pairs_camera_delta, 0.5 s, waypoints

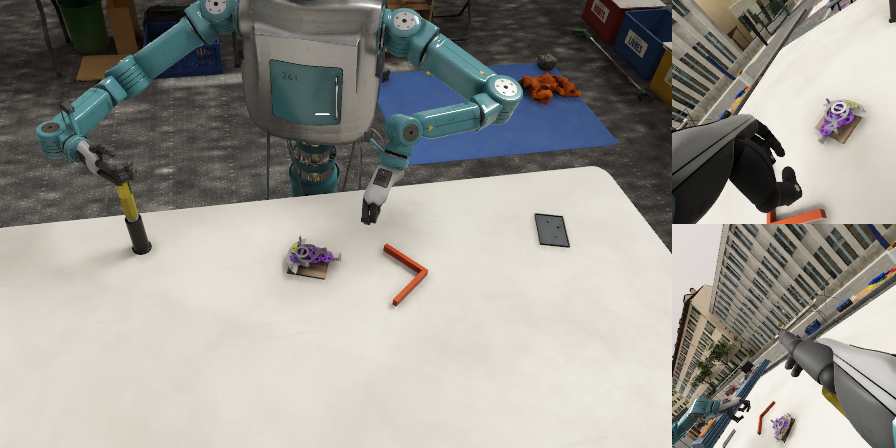R -446 -152 1282, 98 -9 16, 18 71 -68, 0, tips 64 96 79, 23 81 105, 5 84 111. L 88 -16 1373, -4 69 73, 42 -65 63, 9, tips 18 -29 107, 18 -64 108, 7 -43 74. Base. Camera 1876, 4 -69 -72

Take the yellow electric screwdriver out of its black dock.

R: position x=-1 y=+5 z=+4 rotation rx=+0.7 ry=+0.5 rz=-0.5 thumb thumb_x=+0 thumb_y=+0 thumb_z=+0 index index_x=+0 index_y=+0 index_z=+0 middle middle_x=+0 middle_y=-1 middle_z=+0 | L: position x=+0 y=+0 z=+0 grip=+1 thumb thumb_x=+0 thumb_y=+0 thumb_z=+0 index index_x=+0 index_y=+0 index_z=+0 middle middle_x=+0 middle_y=+0 middle_z=+0 | base forward=+0 left=+0 turn_left=+0.0
